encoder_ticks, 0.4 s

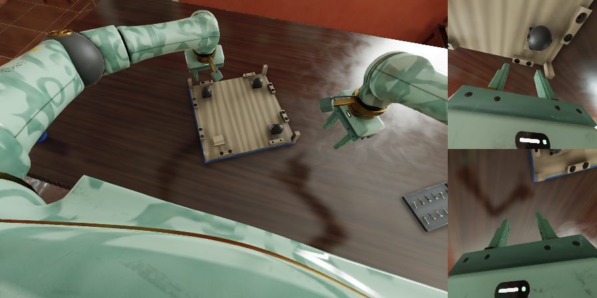R joints 79 42 -85 102 106 -102 151, 479 -192 862, 1 0 -100, 86 52 1, 54. L joints 76 28 -83 66 81 -87 99, 633 237 817, 27 15 -95, -51 86 0, 54. Torso joints 307. Base. Camera 138 18 1321, 42 13 -90, 29 -96 0
2944,2524,1079,3209,3248,886,3766,54,2910,2363,1107,2805,2967,1057,3179,54,307,0,0,2048

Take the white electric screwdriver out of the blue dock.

2944,2523,1079,3208,3248,886,3766,54,2965,2491,1141,2964,3063,951,3184,64,307,0,0,2048
